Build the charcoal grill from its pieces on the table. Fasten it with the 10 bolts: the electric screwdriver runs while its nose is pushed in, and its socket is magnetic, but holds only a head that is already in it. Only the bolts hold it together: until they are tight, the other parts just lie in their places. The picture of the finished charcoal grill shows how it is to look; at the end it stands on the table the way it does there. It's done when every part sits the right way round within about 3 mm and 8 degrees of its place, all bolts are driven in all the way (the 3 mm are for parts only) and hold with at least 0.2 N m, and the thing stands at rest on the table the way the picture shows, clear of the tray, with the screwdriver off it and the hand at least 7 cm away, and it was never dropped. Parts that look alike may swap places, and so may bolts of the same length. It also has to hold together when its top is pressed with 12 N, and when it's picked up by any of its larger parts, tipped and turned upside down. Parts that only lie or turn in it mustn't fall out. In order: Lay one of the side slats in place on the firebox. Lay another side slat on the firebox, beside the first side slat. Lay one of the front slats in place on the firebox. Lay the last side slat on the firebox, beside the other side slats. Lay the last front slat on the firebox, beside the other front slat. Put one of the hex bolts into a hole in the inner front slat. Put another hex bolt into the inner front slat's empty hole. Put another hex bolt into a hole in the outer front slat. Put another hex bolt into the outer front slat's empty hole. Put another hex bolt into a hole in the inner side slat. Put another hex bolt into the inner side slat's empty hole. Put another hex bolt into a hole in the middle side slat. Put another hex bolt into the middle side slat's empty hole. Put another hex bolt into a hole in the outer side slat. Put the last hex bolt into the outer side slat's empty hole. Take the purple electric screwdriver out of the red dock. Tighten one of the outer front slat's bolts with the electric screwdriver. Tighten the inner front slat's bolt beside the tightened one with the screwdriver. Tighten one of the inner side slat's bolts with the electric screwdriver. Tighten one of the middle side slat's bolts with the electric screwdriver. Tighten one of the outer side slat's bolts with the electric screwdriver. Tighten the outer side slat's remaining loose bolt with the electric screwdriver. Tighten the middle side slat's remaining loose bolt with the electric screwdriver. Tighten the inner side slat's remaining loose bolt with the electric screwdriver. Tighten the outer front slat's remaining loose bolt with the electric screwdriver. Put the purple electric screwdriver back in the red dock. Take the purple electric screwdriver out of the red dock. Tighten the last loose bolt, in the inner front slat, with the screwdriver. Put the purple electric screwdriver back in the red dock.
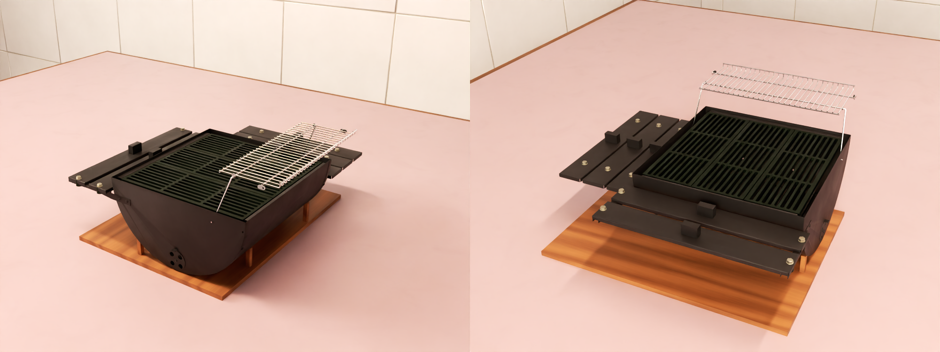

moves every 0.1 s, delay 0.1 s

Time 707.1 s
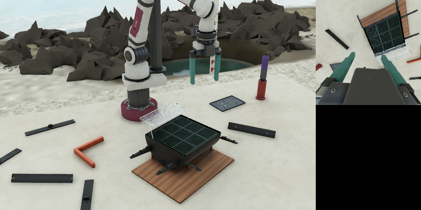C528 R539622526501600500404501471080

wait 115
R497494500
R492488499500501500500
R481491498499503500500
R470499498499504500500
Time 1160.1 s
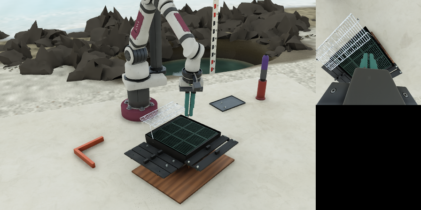C528 R523653519495600506600505499005

R464489468498517500500
R463490468497516499500
R462493468496515499500
R461498470497514500500
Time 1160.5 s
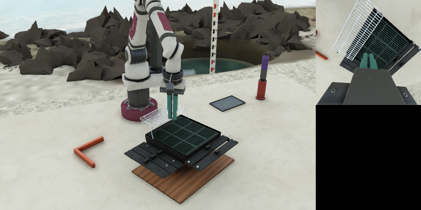C528 R508648505499600505596502473005

R460507475497512501500
R461515480498510501500
R466522487499507502500
R473525493499504502500
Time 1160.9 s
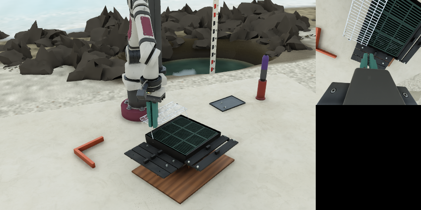C528 R491650494500600502590501456005

R480526496499503501500
R487526498
R492524499499502500500
R496519500
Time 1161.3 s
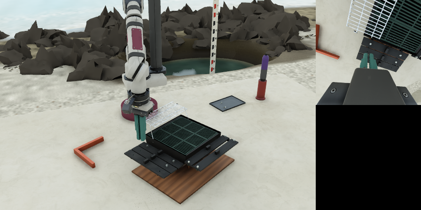C528 R482662492499600502587502451005

R498515500
R500510499499500500500
R500505500
R500501500
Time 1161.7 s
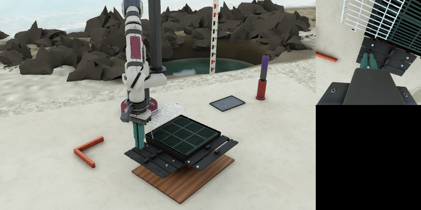C528 R481668492499600501587501450005

hold
hold
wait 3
R500500500500499500490
R500501499500496500500
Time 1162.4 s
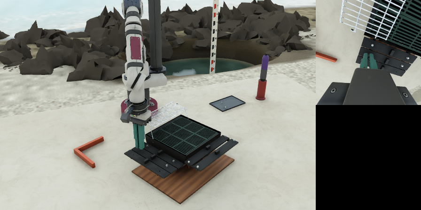C528 R481669492499600500587501450005

R500502498500493500500
R500503499500491500500
R500503499500491500500
R500503500500492500500
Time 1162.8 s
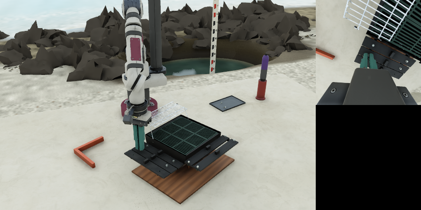C528 R481670491499600500592501460005

R500503500500493500500
R500502500
R500502500
R501502500
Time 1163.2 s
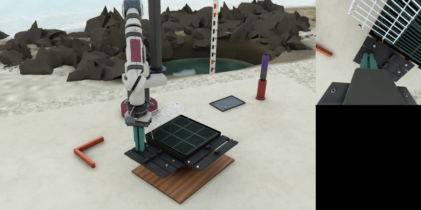C528 R481671491499600500594501467005

R501502500
R500502500
R499502501
R499502500
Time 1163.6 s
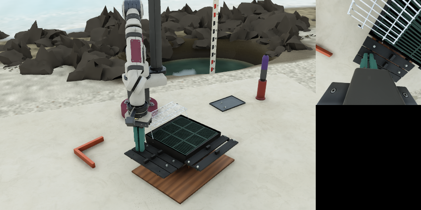C528 R481671491499600500594501467005

R500502499
R500502500
R500502501
hold
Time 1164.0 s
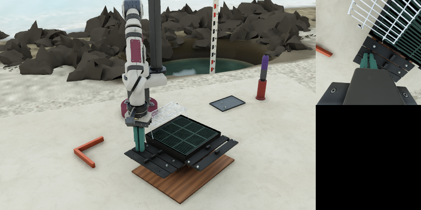C528 R481671491499600500594501467005

R499502500
hold
hold
hold
hold
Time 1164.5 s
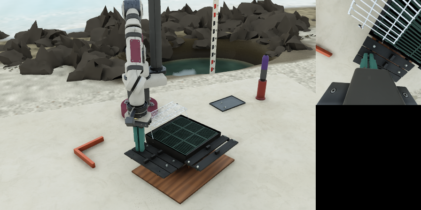C528 R481671491500600500594500467005

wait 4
R499502500500506500500
R500502501500526500500
R500502501500544500500
R500502501500552500500
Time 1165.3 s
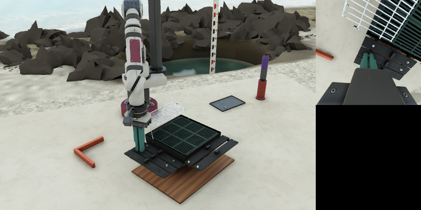C528 R481671491500600500588500452005

R500502501500553500500
R500502501501553500500
R500502500501553500500
R500502500500553500500
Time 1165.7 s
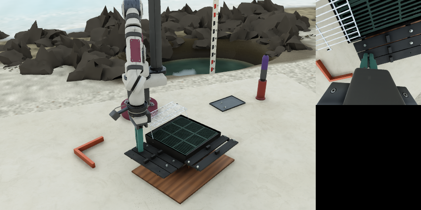C528 R481671492500600500528500404005

R500502501500553500500
R501502500500554500500
R501501500500553500500
R501501500500553500500
